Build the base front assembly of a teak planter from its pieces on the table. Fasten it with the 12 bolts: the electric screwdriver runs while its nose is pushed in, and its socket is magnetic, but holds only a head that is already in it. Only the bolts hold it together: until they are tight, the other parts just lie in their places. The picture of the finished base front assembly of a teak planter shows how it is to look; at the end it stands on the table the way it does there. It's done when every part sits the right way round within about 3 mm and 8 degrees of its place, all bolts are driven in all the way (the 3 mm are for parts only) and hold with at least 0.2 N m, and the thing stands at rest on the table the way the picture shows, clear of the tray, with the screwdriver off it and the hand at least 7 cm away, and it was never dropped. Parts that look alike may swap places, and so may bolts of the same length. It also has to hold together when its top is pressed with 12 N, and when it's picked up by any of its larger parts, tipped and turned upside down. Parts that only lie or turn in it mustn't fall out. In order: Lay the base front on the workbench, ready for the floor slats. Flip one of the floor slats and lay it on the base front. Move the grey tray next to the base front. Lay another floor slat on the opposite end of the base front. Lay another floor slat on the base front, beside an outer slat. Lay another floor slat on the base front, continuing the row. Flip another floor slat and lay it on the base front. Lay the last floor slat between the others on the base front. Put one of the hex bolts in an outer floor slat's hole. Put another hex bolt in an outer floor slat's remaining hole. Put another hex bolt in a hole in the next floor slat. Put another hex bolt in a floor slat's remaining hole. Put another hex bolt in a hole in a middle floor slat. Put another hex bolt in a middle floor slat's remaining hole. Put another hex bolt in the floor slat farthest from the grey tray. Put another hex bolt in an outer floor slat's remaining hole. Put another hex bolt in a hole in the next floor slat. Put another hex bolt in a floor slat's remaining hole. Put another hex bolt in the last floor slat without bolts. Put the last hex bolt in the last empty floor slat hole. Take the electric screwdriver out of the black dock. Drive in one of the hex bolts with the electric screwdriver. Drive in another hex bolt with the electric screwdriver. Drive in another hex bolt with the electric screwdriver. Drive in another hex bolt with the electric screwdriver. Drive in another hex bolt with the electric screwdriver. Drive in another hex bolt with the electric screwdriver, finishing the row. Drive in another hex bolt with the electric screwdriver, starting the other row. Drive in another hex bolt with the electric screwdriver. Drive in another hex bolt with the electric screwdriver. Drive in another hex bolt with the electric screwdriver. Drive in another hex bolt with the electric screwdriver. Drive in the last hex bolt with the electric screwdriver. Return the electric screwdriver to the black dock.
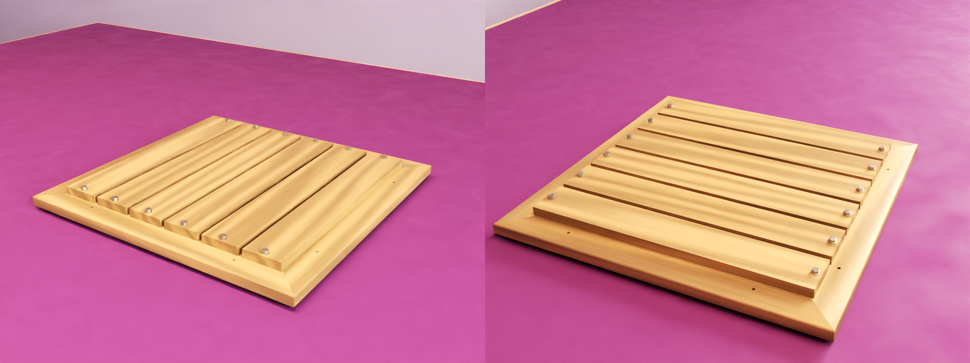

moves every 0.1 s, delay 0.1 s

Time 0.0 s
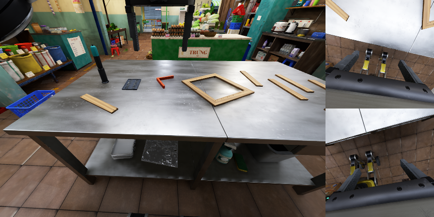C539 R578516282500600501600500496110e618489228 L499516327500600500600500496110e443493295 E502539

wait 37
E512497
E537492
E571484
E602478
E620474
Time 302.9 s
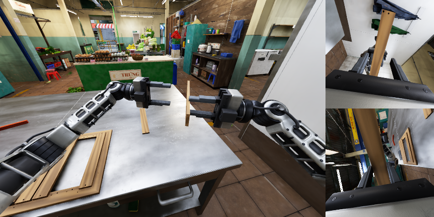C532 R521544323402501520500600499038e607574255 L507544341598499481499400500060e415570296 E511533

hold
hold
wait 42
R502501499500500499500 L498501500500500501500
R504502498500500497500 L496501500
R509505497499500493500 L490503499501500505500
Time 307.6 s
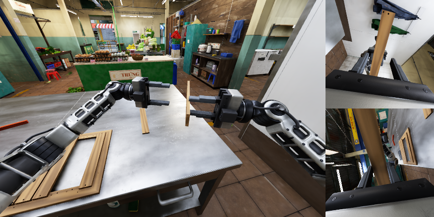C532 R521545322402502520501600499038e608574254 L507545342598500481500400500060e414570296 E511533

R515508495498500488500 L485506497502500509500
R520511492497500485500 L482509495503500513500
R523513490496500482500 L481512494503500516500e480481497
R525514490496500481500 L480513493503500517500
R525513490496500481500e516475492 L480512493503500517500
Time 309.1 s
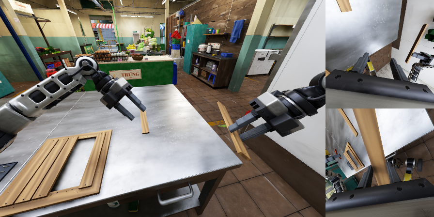C532 R558563309443581513580558483038e624548246 L477561332565575488574434486060e396548291 E511533

R528511490496500481500 L478510494504500518500
R528510490496500481500 L478510493504500518500
R528510490496500481500 L478510493503500518500
R528510489496500481500 L478509494503501518500
R527509490496500482500 L478509494503501518500
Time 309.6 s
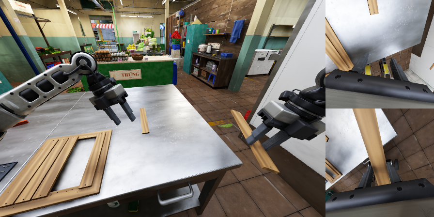C532 R574569303478597505595522480038e625543245 L464567328534594494592466482060e394544290 E511533

R524507491497500484500e502491497 L478509494503500517500
R518505493498500488500 L479508494503500516500
R511503496499500493500e502492497 L480507494503500515500e497492498
R505502499499500497500 L486505496502500512500
L491503498501500507500e498492499
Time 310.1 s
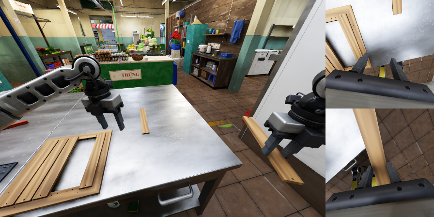C532 R584572299500600501598500479038e626540244 L453572325504600499598495481060e393541290 E511533

hold
L499500499500500501500
hold
hold
hold
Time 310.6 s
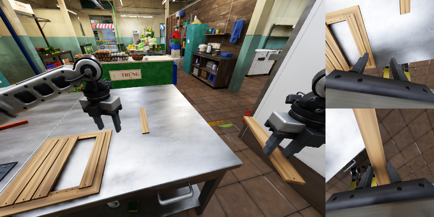C532 R584572299500600501598500479038e626540244 L452572325500600500598500481060e393539290 E511533

hold
R499500501500499500500 L499501500 B500500505
R497500503 L495501498500499500500 B500500513
R492500507500497500500 L489500495500497500500 B500500523
R489499511500496500500 L486500494500496500500 B500500533
R487499512500496499500 L484500493500496500500 B500500542
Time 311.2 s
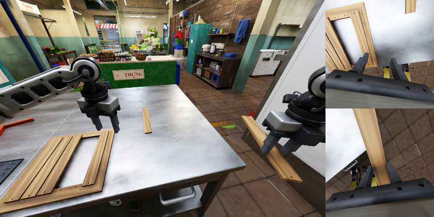C532 R582572301500600501598500481038e625540246 L450572324500600500598500483060e391539288 E511533

R487500512500496500500 L484500492500496500500 B500500550
R487500511501496500500 L485500492500496499500 B500500557
R489500510501496500500 L487500493500496500500 B500500564
R489499509500497500500 L488500493500497500500 B500500570
R490500508500497500500 L489500494500497500500 B500500575
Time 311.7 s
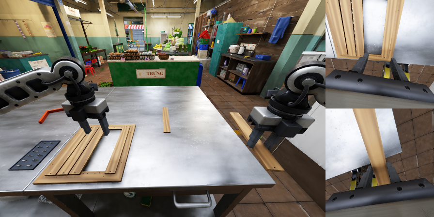C532 R575572307500600501599500489038e619540259 L441572319500600500600500491060e382538276 E511533

R492500507500497500500 L490500494500497500500 B500500578
R493500505 L493500495 B500500581
R495499504501499500500 L495500497500499500500 B500500582
R496500503501499500500 L496500498500499500500 B500500583
B500500582
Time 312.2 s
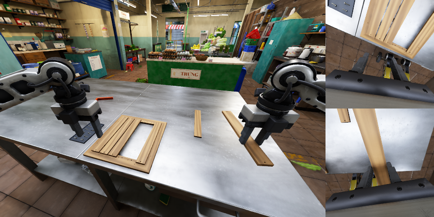C532 R572572310500600500600500493038e618540259 L437572317500600500600500494060e382537275 E511533

R500500500 B500500580
R502499498 L502500501 B500500576
R504499497500501500500 L504499502500501500500 B500500572
R506500495500502500500 L506499504 B500500567
R507500494500502500500 L508500505500502500500 B500500560
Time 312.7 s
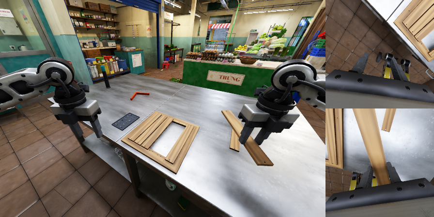C532 R572572310500600501600500493038e618540259 L438572317501600500600499494060e382537275 E511533

R508500493500502500500 L509500505500503500500 B500500553
R510500492500503500500 L511500506500503501500 B500500545
R511500491500504500500 L512500507500503501500 B500500537
R512500490500504500500 L514500507500504500500 B500500527
R512500489500504500500 L515500508500504500500 B500500518
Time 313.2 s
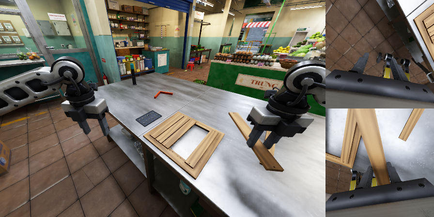C532 R577572306500600500599500488038e621540254 L443572320500600500599500489060e386538281 E511533

R513500488500504500500 L516500508500504500500 B500500508
R513500488500504500500 L516500507500504500500
R511500490500504500500 L513500506500504500500
R506500494 L508500504
R502500497 L504500502500501500500
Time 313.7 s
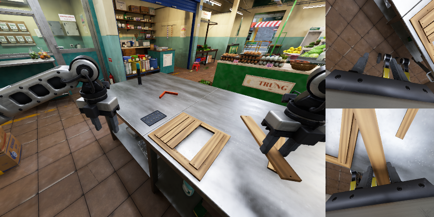C532 R583572300500600501598500480038e625540245 L451572324500600500598500481060e392540289 E511533

hold
hold
R501500500
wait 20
R498500501500501500500
R495501504500502500500
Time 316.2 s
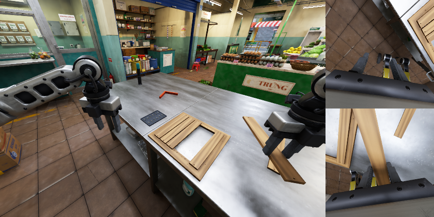C532 R584572299500600500598500480038e625540245 L452572325500600500598500481060e393540290 E511533

R487502509500504500500e495494512
R478503515500508500500e492488520 Le500500500
R470504521500511500500
R465504525500512500500e481497535
R463503528501513500500
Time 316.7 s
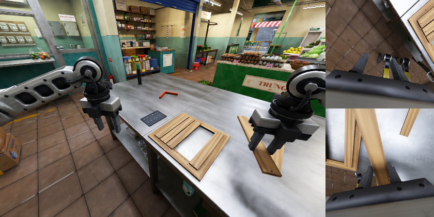C532 R573574307500600499594500467038e619537258 L452572325500600500598500481060e393539289 E511533

R462505528501513500500
R462506528501513500500
R463506528501513500500
R463505527501513500500
R463505527501513500500
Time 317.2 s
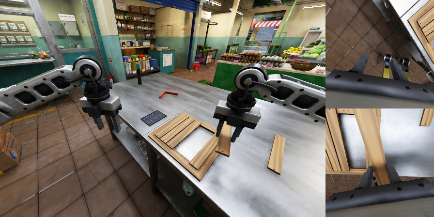C532 R553577322500600500583500445038e603537276 L452572325500600500598500481060e393540290 E511533

R464505525501513500500
R467504523501512501500
R475502518501508501500
R485501511500505500500
R494501505
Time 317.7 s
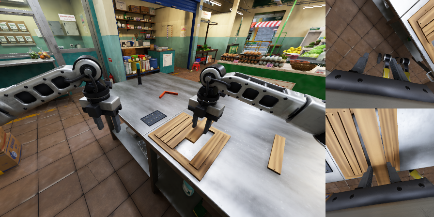C532 R537579332500600500571500430038e590537284 L452572325500600500598500481060e393540289 E511533

R498500502
hold
hold
hold
hold
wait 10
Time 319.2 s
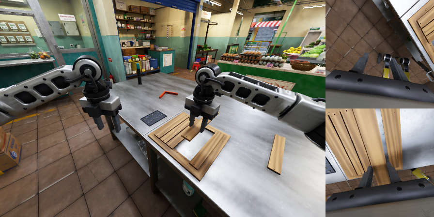C532 R536579334500600500570500429038e587537285 L452572325500600500598500481060e393540289 E511533

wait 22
R501503500
R501507499
R501515498
R501525497
R501533496
R502537495
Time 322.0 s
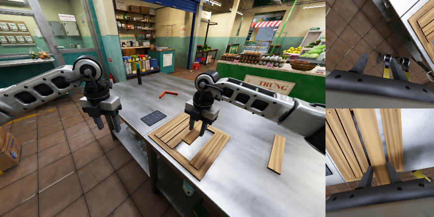C532 R536587333500600500570500429038e589542284 L452572325500600500598500481060e393540289 E511533

R502536495500501500500
R502532496
R501523497
R501513498
R501505499
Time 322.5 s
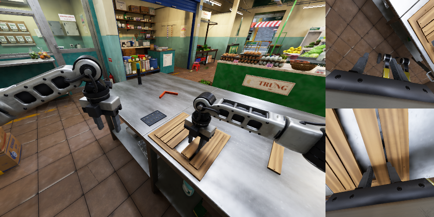C532 R537603331500600500570500428038e590549282 L452572325500600500598500481060e393540289 E511533

hold
R500500500
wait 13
R500501500
R500502500
R500504500
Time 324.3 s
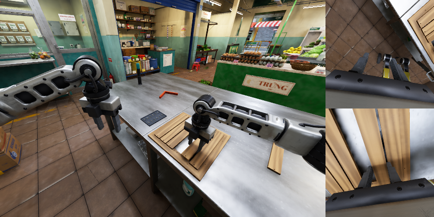C532 R537604331500600500569500428038e590549282 L452572325500600500598500481060e393540290 E511533

R500504500
R500503500
R500502500
hold
hold
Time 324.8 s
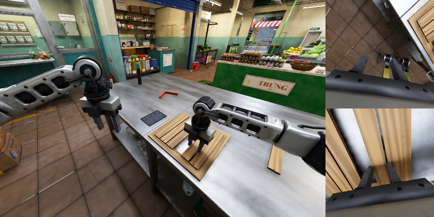C532 R537606331500600500570500428038e590550282 L452572325500600500598500481060e393540289 E511533

hold
hold
hold
R500499500500500499516
hold
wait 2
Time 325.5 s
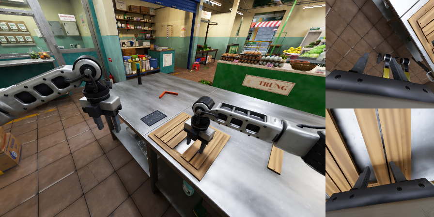C532 R537606331501600500570499428054e590550282 L452572325500600500598500481060e393540289 E511533

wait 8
R500498500
R500494500
R500485501
R500475501
R499465503
R498460505500500501500
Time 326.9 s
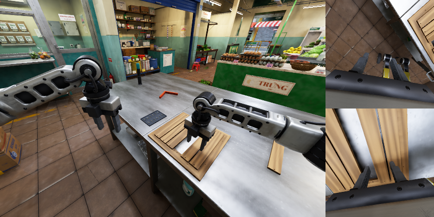C532 R537599331501600500570499428054e590547283 L452572325500600500598500481060e393540289 E511533

R497459506
R497462506
R498473505
R499485503
hold
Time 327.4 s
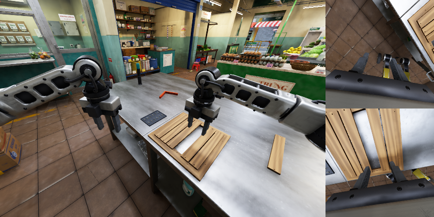C532 R536580334500600500570500428054e588537285 L452572325500600500598500481060e393540290 E511533

hold
hold
hold
R500500500
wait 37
E488500
E462503
E427506
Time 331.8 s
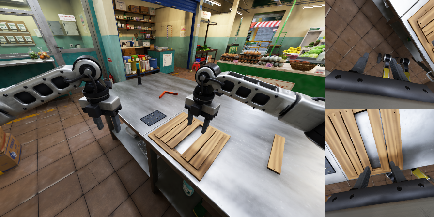C532 R533579335500600500571500430054e586537287 L449572323500600500599500483060e391540287 E510533

E396509
E378510
E377510
E394509
E426506
